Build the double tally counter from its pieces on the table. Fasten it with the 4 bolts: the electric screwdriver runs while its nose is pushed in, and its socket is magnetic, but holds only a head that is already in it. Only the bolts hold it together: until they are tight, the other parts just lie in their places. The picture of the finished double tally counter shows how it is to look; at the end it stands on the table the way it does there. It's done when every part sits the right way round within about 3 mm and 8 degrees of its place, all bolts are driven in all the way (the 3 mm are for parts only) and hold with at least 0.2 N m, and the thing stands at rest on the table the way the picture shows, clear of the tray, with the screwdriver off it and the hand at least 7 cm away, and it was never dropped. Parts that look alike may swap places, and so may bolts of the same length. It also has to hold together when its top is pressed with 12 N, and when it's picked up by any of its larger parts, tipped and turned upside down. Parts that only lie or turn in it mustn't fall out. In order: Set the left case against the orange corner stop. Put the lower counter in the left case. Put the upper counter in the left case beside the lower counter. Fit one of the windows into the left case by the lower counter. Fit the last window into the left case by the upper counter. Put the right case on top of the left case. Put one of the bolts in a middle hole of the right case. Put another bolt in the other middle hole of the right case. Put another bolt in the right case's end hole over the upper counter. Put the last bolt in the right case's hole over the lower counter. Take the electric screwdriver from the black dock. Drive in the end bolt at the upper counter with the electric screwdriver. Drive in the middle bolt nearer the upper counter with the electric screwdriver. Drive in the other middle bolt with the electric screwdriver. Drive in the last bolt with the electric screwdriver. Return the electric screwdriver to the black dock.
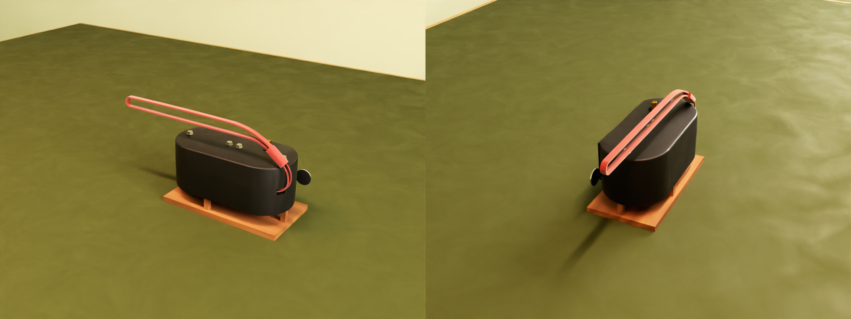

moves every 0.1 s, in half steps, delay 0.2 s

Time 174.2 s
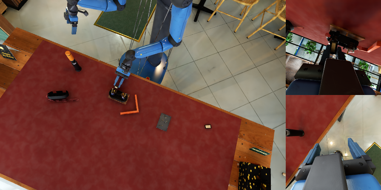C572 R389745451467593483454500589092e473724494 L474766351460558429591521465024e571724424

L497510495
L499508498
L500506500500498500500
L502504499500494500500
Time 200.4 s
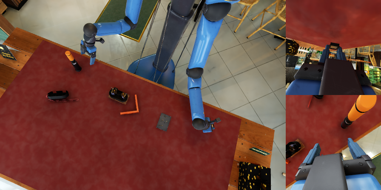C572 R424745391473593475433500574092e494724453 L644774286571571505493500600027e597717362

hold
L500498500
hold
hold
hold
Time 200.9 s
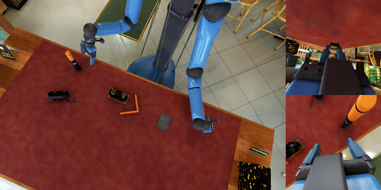C572 R424745391473593475433500574092e494724453 L644774286571571505493500600027e597716362

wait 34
R504500499499500498500 L498500499501500502500
R513502494498498494500 L491498490498500507500
R527506486497496489500 L480494481496502514500
R547510475494494479500 L467492472496504522500
R563514466489494472500 L453492470494504529500
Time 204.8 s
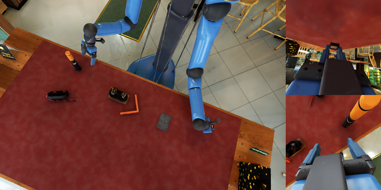C572 R426746390476594474432503574092e494724453 L643774284568573504493501600027e597716361

R573514464490494467500 L444488475493504533500
R576512462492494465500 L441486484494504535500
R575510465493494464500 L439486491494504535500
R573510465493494464500 L437488498494504535500
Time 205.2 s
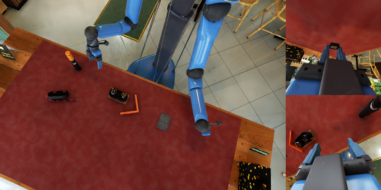C572 R440749383498595467432522570092e495724453 L632771279550587498496504600027e597715359

R571510466496496466500 L434488503496504535500
R571512466498496465500 L433488508498504536500
R572512468497496463500 L431486508498504536500
R572510468498498465500 L431484513498504536500
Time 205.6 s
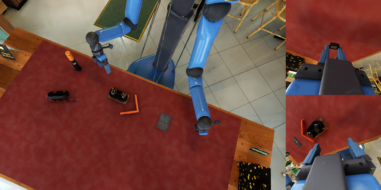C572 R456751375523591464438542566092e494724451 L617769278526596493498507600027e596717362

R572508468500498465500 L429484519498504536500
R570508468502498464500 L428484524501502537500
R570506468504498463500 L426482526501502537500
R569506467506500463500 L428482530501504537500
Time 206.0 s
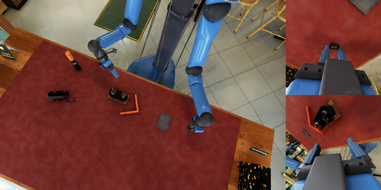C572 R472753367547581465450557565092e494723449 L602765282499600492499508600027e596718365

R567506467506500465500 L427484535503504537500
R565504468507500467500 L427484536505504536500
R566506470509500466500 L425484543505504536500
R565506472509500466500 L424484546505502536500
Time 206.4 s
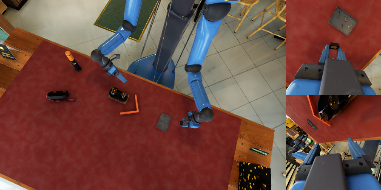C572 R488755360568567469467566568092e493722445 L585761288472596493499507600027e596720370

R563506473510500466500 L421484549507502536500
R560504471511500467500 L421482551507504536500
R560504469512500469500 L422478555507504536500
R558506472512500471500 L424476559508504535500
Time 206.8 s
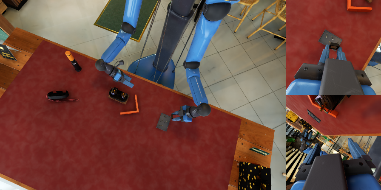C572 R502756354583549474484566573092e492721439 L568757298447585497500503600027e595722377

R550510479510502478500 L425476562508504535500
R543512483504502486500 L425476564508504535500
R534516488502500493500 L424476567510504533500
R528520489 L423476569512504532500
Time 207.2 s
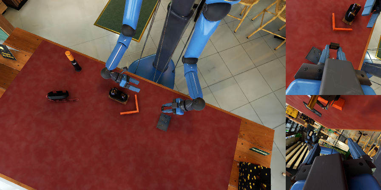C572 R514758348591534477497562578092e492719433 L551752311427569504503498600027e594724387

R524518491 L425478571512504532500
R522516491 L430480571511504530500
R517512495 L432480573511504528500
R510508497 L433482575511504528500
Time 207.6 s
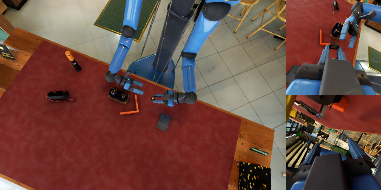C572 R521762345592532477498562579092e493718430 L535747326414549511508492599027e593725398

L436482578510504526500
L440482579511504524500
L445484575511504522500
L452488569510502518500
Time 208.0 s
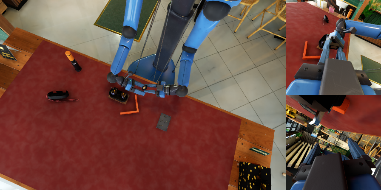C572 R522764345592533477498562579092e494718429 L520742343406530517513486598027e596725409

L465494550506502513500
L480498531504502507500
L492502515503500503500
hold
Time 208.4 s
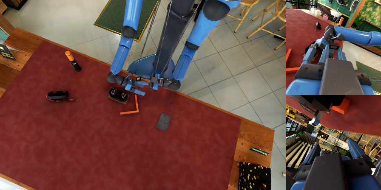C572 R522764345592533477498562579092e494718429 L511740356404518520517483597027e601724416

L500500500
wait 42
R498498501
R492492502
R481486508
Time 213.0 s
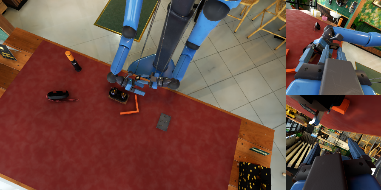C572 R522764345592533477498562579092e494718429 L510740357403517520517482597027e601724417

R470478511
R462474513497498503500
R460474514494496508500
R460480514491492513496
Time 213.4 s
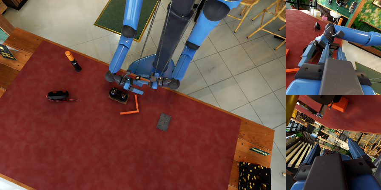C572 R518761346592533477498562579092e493718431 L510740357403516520517482597027e601724417

R465488515487488521500
R467494514485486525492
R469496514485484525500
R470494511485484525496
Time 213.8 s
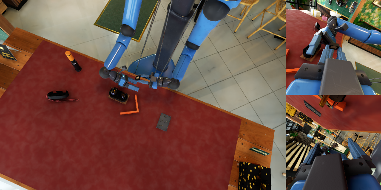C572 R510756349589541479487566574088e491718433 L510740357403517520517482597027e601724417

R474494510485484527500
R475496507483484528495
R475496506483482528500
R473494506485482527496
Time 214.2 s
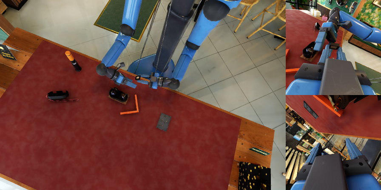C572 R503755352581556484464569563080e491719433 L510740357403517520517482597027e601724417

R475494506485482525500
R476496505485482525496 L499500498498502501500
R476494503487482527500 L500500492496504499500
R478492503487482527496 L499504482492506500500
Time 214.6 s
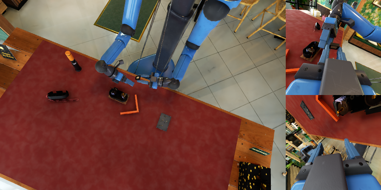C572 R497754353570570486443567548071e491719433 L510740357403517520517482597027e601724417

R480492502487480527500 L499510469485512500500
R480494502487480527496 L496516459479518498500
R479494500487480527500 L489520455474520497500
R481496499487480527495 L483520457472520498500
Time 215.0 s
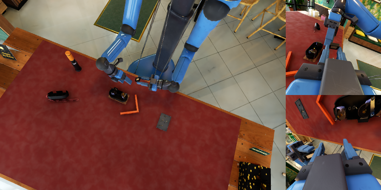C572 R492753354556582487424557531063e492719433 L510741353405518524523489597027e598725411

R481494499489482526500 L478516461473522500500
R481490499489482526496 L473516464472522498500
R482490497489480526500 L467518468472520498500
R482490497489480526496 L462520472472520498500
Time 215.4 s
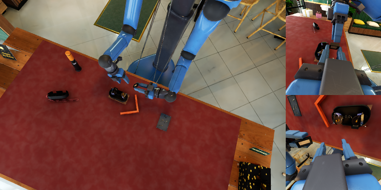C572 R487752354540590486410542514054e493719433 L506745343410524535538508592027e591725396

R484490496490480528500 L460520477472520498500
R486490494492480528495 L456518480473520500500
R486490494492480528500 L451518481471522500500
R486490494492480530496 L445518483470522499500
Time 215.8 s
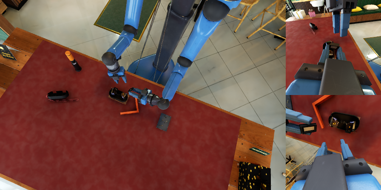C572 R483749353523596483403523497046e495720434 L498750337416533543553526581027e584723382

R487490491492482530500 L440518487472520498500
R486488489492482530500 L435518492472520498500
R486488489494480529500 L432516497475518499500
R488488489495482531497 L439514500477516499500
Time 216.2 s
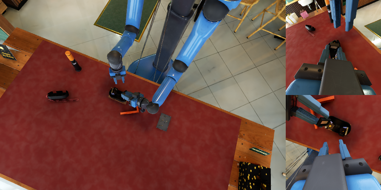C572 R480747352505598480402501481037e498720435 L486754333424543549565542564027e574718371

R492486488495482531500 L456512501483512499500
R496486487497482530500 L475506501492506500500
R497486484497484532500 L490502501496502501500
R499486484497484532500
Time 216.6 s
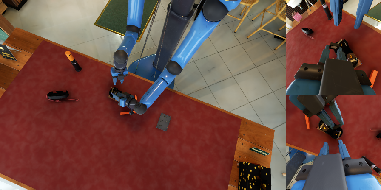C572 R477745349485596475408477467034e501721436 L473757333431552550572550547027e564712364

R501486483497484530500
R503488482497488526500
R502490487499492519500
R502494493501494510500
